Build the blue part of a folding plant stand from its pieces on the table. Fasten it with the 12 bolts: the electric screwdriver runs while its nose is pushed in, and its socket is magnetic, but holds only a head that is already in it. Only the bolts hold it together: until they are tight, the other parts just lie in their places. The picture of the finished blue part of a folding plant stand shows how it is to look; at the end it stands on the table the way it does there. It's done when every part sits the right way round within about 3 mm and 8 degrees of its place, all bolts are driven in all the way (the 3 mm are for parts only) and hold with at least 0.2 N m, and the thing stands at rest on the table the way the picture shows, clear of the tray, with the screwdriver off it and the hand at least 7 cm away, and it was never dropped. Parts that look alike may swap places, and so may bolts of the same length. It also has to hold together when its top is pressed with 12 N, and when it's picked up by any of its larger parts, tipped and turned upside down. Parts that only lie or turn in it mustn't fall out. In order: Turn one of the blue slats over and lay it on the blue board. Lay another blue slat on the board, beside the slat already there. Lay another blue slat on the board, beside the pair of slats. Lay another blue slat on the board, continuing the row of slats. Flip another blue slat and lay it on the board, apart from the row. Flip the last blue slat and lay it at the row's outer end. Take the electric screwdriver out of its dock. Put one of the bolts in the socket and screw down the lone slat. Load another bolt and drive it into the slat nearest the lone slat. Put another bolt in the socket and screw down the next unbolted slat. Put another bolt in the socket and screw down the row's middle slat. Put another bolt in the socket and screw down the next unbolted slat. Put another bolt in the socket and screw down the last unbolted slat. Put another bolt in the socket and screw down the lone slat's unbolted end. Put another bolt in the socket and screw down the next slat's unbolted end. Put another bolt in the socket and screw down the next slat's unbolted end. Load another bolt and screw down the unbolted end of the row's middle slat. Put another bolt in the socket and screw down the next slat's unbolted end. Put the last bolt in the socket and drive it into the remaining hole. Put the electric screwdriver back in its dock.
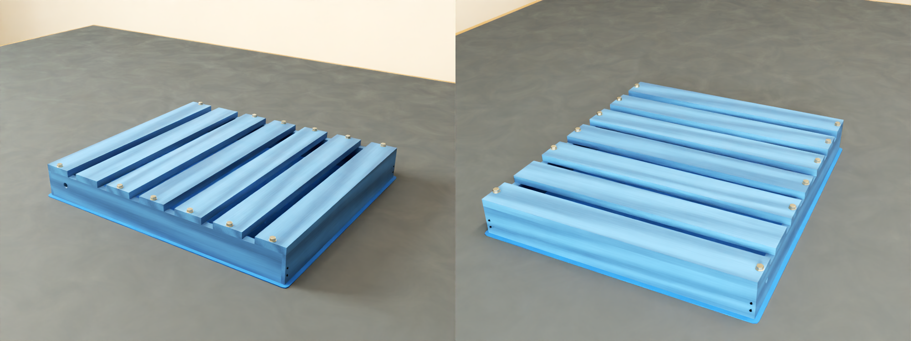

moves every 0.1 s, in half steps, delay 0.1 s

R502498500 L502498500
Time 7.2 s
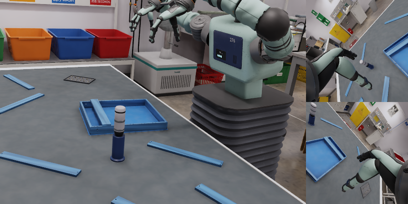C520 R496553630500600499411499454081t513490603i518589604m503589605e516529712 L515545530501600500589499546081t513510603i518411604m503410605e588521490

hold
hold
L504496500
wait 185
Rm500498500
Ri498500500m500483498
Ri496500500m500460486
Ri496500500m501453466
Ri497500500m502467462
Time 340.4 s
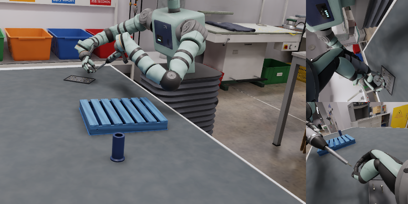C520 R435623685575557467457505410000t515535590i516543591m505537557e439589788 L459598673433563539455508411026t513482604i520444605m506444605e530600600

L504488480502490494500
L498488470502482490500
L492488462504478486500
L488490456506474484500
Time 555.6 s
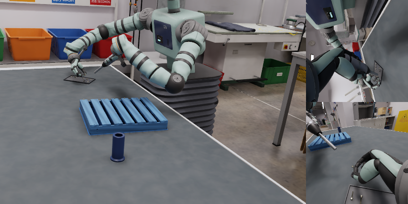C520 R422628680573562470459504409000t515533590i516544591m506537557e432582776 L455599658434565538454506411026t513482604i520444605m505444605e532602601

R506494496502512490500 L478506534490518514500t502475493
R504496498500508494500 L478510526494512510500e468508528
L480514520496506506500
L484512514t501475492
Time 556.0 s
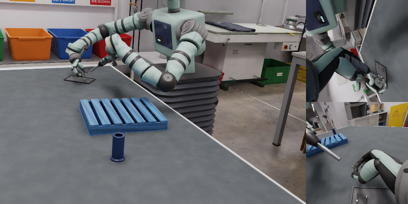C520 R423627679574558466454507412000t515533590i516544591m506537557e432582777 L449603665433562542445498416026t513482604i520444605m505444605e525604606

L490506510
L496502504
L500500502
hold
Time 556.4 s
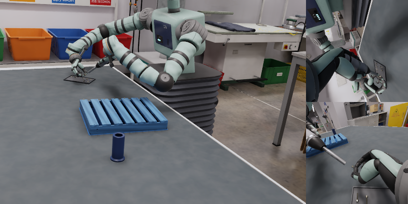C520 R423628679574558466454507412000t515533590i516544591m506537557e432582777 L447604666433562541445497416026t512482604i520444605m505444605e523604608

hold
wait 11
R504496500 L504494500502498498500
R504494498 L502494498508492496500
R504494498 L502496498516486492500t501475492
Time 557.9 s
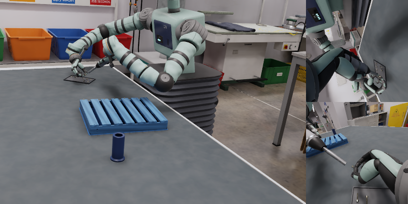C520 R423627679574558466454507411000t515533590i516544591m506537557e432582777 L447604666433562541447499415026t512482604i520444605m505444605e524605608

L502496498520482488500
R504496500 L502494498524480486500
L500494498524478486500
R504496500 L500496498522478486500
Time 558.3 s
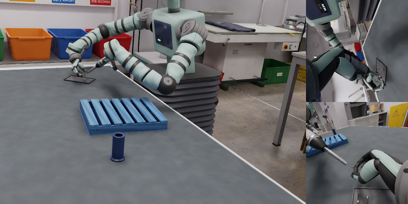C520 R423627679574558466454507412000t515533590i516544591m506537557e432582777 L447604666433562542460518410026t512482604i520444605m505444605e528609610

L502494500518482490500
L502494500512490494500
L502496500506496498500
hold
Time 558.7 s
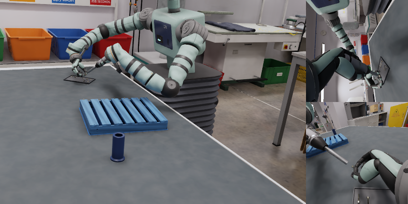C520 R423627679574558466454507412000t515533590i516544591m506537557e432582777 L447604666433561542472531409026t512482604i520444605m505444605e531612611

hold
Rt500502500
L504496500
hold
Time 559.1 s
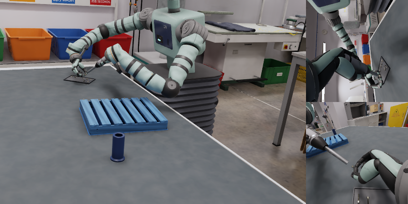C520 R423627679574558466454507412000t515533590i516544591m506537557e432582777 L447604666433561542472532409026t512482604i520444605m505444605e531612611

Rt500502499
Ri501497499 Lm500512496
hold
hold
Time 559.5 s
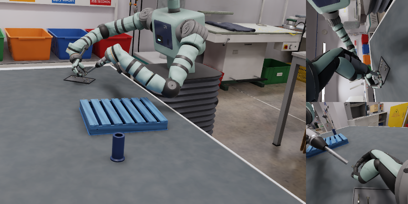C520 R423627679574558466454507412000t515534591i516544592m506537557e432582777 L447604666433561542472531409026t512482604i520444605m505444606e531612611

hold
hold
Ri500498498
hold
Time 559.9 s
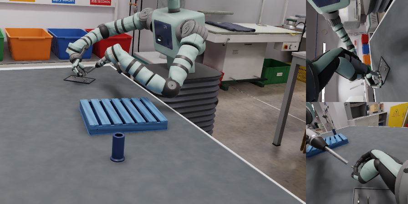C520 R423627679574558466454507412000t515533591i517544592m506537557e432582777 L447604666433561542472531409026t512482604i520444605m505444606e531612611

hold
hold
R504492500502500500500
R508486500502498500500
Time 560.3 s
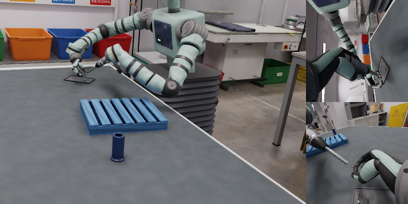C520 R423627679574558466454507412000t515534590i516544592m506537557e432582777 L447604666433561542472531409026t512482604i520444605m505444606e531612611

R510484500
R508484500
R506488500502500500500 Lm499512495
R506492498
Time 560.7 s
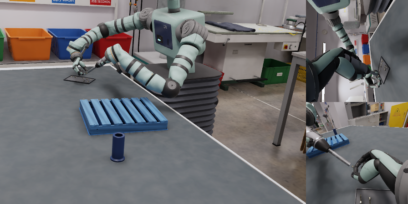C520 R425624679574559467455508411000t515534590i516544592m506537557e431580778 L447604666433561542472531409026t512482604i520444605m505444606e531612611

R506494498 Lm500512495
hold
hold
hold
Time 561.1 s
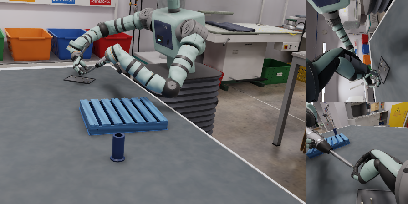C520 R425624678574559468455509411000t515534590i516544592m506537557e431580778 L447604666433561542472531409026t512482604i520444605m505444606e531612611

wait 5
Ri500498499
R504496498
R508494496
R508494496 Lt502475492
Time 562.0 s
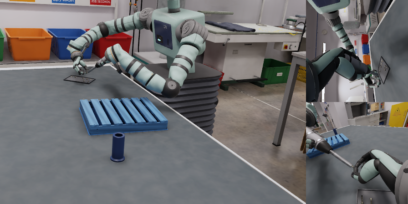C520 R425624678574559468455509411000t515534590i516544592m506537557e431579778 L447604666433561542472531409026t512482604i520444605m505444606e531612611

hold
R502496502 Li499513496
R498498506
R494502506 Li498513496
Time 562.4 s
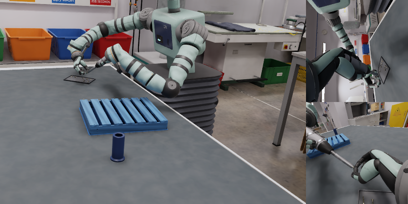C520 R426624678574559468455509411000t515533590i516544592m506537557e431579778 L447604666433561542472531409026t512482604i521444605m505444606e531612611

R494506506
R494506506
R494504506
R498504502
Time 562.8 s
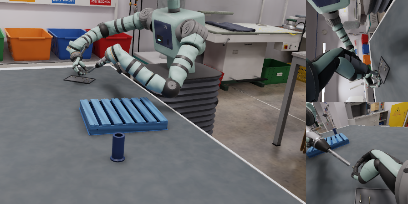C520 R424625679574559468455509411000t515533590i516544592m506537557e432581778 L447604666433561542472531409026t512482604i521444605m505444606e531612611

R500506496
hold
hold
hold
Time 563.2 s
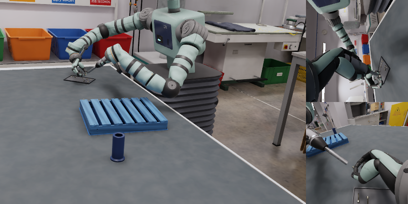C520 R423627679574559468455509411000t515533590i516544592m506537557e432582777 L447604666433561542472531409026t512482604i521444605m505444606e531612611

Lt503475492
hold
hold
hold
hold
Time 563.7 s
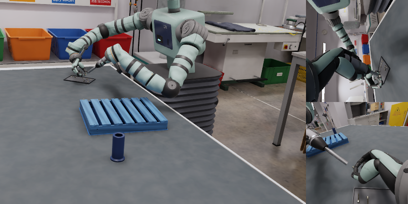C520 R423627679574559468455509411000t515533590i516544592m506537557e432582777 L447604666433561542472531409026t513482604i521444605m505444606e531612611

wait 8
R504496500
R506492500498500502500
R510490500
R512488500496500502500
R510488500496502502500
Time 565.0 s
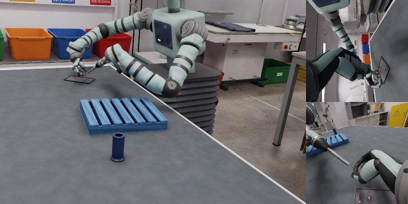C520 R425625679573559467455506411000t515533590i516544592m506537557e432581778 L447604666433561542472531409026t513482604i521444605m505444606e531612611

R508488500
R508490500
R506492498
R504494498
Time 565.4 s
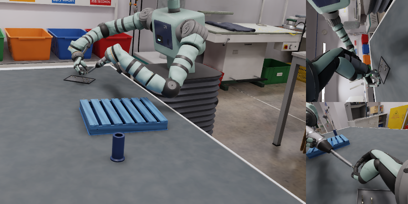C520 R426624678573559466454506412000t515533590i516544592m506537557e432581779 L447604666433561542472531409026t513482604i521444605m505444606e531612611

R504496498
hold
hold
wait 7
R506494500
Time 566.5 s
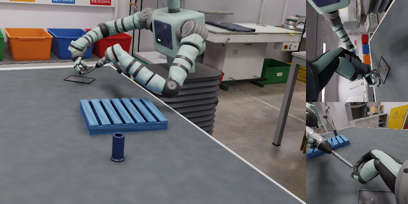C520 R426624678573559466454506411000t515533590i516544592m506537557e432581779 L447604666433561542472531409026t513482604i521444605m505444606e531612611

R510492498
hold
hold
R498498502e496498494
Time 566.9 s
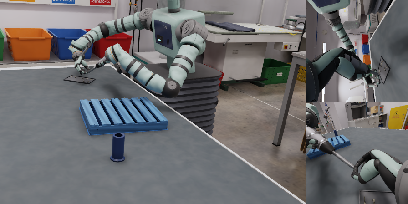C520 R427623678573559466454505411000t515533591i516544592m506537557e432580779 L447604666433561542472531409026t513482604i521444605m505444606e531612611

R496502504
R494504506
R492504506
R494504506
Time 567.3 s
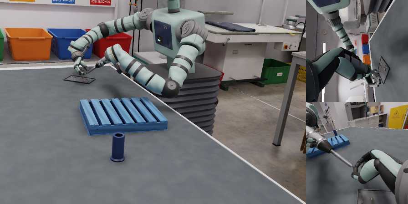C520 R425625679573559466454506411000t515533591i516544592m506537557e432581779 L447604666433561542472531409026t513482604i521444605m505444606e531612611

R496504504
R498504500
R502506496
hold
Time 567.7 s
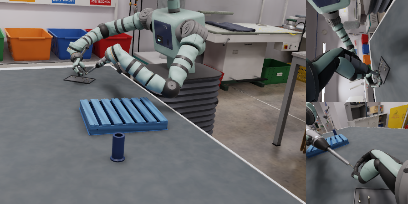C520 R424627679573559466454505411000t515534590i516543591m506537557e432582778 L447604666433561542472531409026t513482604i521444605m505444606e531612611

hold
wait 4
Lt501475492
hold
hold
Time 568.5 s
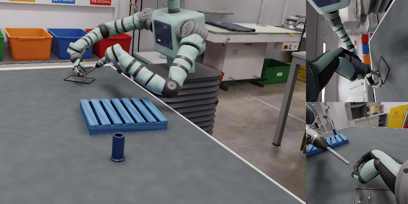C520 R424627679573559466454506411000t515534590i516543591m506537557e432582778 L447604666433561542472531409026t513482604i521444605m505444606e531612611

hold
Lt502475492
hold
hold
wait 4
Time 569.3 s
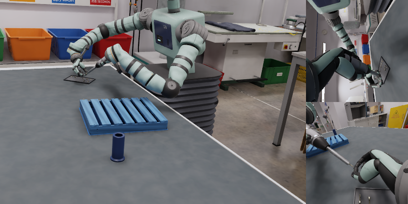C520 R424627679573559466454506411000t515534590i516543591m506537557e432582778 L447604666433561542472531409026t513482604i521444605m505444606e531612611

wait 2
R500500500 L506494498
R502500498502500502500 L510490494500498498500
R510496490504500506500t499494502i499507501m500500502 L518486486500494494500
R520490476508500510500t498484502i498518501m500500504 L526484478500490488500
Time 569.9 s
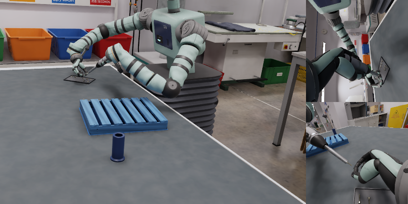C520 R425627678572561467454506412000t515534590i516545591m506537557e432581777 L449602664433563540475532409026t513482604i521444605m505444606e533612609

R536480458512500514500t498479501i497522500m500500504 L534484468498484482500
R548472444516502518500t498483499i498517499m499500504 L540484460498478478500e536482468
R558468436518502520500t499490499 L542482458500476476500
R564466436516502518500m500500501 L540482458498476476500
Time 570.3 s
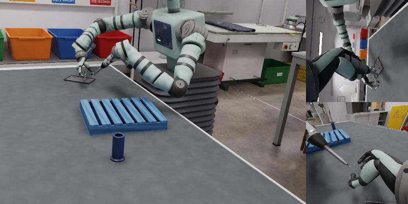C520 R434623666563573474452510413026t513513591i513566591m505537562e426569768 L457600656439573529495534406026t513482604i521444605m505444606e541607602

R566466438510506512500e485424422 L540482458498476474500
R564468440502510506500 L540484458498476474500
R566472446492514496500 L540484458498476474500
R570472453484518490500 L538482460498474474500
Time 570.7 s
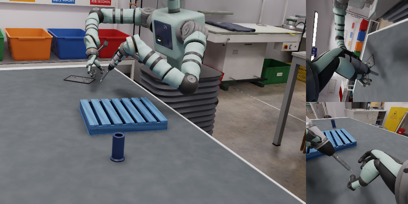C520 R448617653559575471446510417028t513511591i513567591m505537562e425557753 L466597645450585517520531407026t513482604i521444605m505444606e550598592

R574472455480520486500 L538484460498474474500
R574474453476522486500 L538484458498476474500
R572474453476522486500 L538484458500476474500
R570472453476522484500 L538484458498476474500
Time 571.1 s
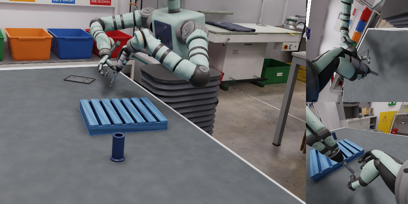C520 R465611641560563451435504424028t513511591i513567591m505537562e428576749 L475595635466594508543524413026t513482604i521444605m505444606e560586586

R570472453476522484500 L540484458498476474500e538446484
R568474456476522484500 L540484458498474474500
R560478462478520486500 L538484458498474474500
R548484468484516490500 L534486460498476476500
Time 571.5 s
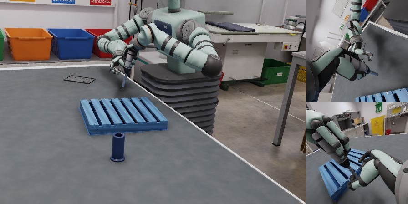C520 R480605630558546433424500435028t513511591i513567591m505537562e441598741 L484592625484599502563512423026t512482604i521444605m505444606e570573582

R534488478488512492500 L530492466498480478500
R522492490492508494500 L524500474498486482500
R510496498 L516506484498490488500t503475492
L510510492498494494500
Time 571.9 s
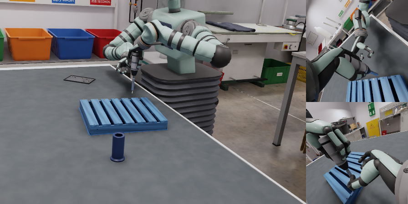C520 R485603626555540427420500440028t513511591i513567591m505537562e449605737 L490593618498600500573502432026t512482604i521444605m505444606e575565582

L504508498
L502504500
L500500502
hold
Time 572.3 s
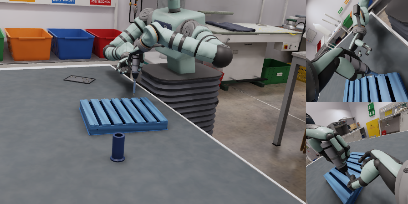C520 R485604626555540427420500440028t513511591i513567591m505537562e449605737 L490595618498600500574501432026t512482604i521444605m505444606e576565582

hold
hold
hold
hold
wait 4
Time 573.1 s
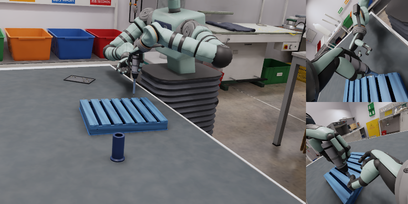C520 R485604626555540427420500440028t513511591i513567591m505537562e449605737 L490595618498600500574501432026t512482604i521444605m505444606e576565582

hold
hold
hold
L504498504
L506500506
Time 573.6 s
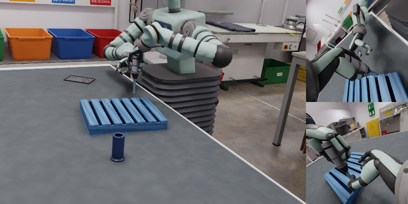C520 R485604626555540427420500440028t513511591i513567591m505537562e449605737 L490595618498600500574501432026t512482604i521444605m505444606e576565582

L506502506
L506504504
hold
hold
